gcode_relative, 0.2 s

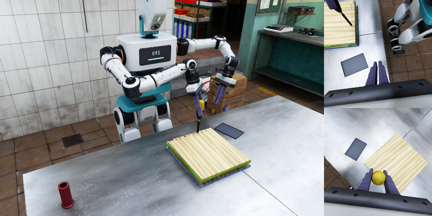R 464 99 945, 27 20 -94, 58 -81 0, 37. L 330 333 889, 1 -34 -94, -100 0 -1, 6. Base. Camera 1297 -650 1555, -75 46 -47, 51 86 2

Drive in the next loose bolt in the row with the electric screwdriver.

T1 G91 G1 X-0.5 Y-0.5 Z-3.1 A0.0 B0.0 C0.0 S27.1
T2 G91 G1 X0.0 Y0.0 Z0.0 A0.0 B0.0 C0.0 S7.9
